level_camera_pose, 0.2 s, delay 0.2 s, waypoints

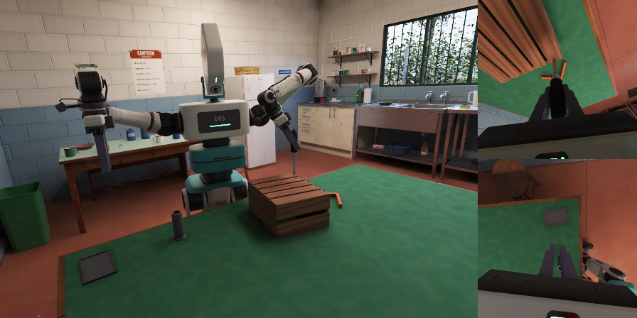R -432 228 814, 0 100 0, -32 0 95, 14. L 244 283 1192, 50 86 3, -6 -1 100, 31. Base. Camera 555, -1 26 96, 100 5 0
R392557453500600500468500595014 L561571548550586503494499600031 B500500500

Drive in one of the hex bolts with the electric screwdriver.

R392557454501600500466500594014 L561570548550587503495500600000
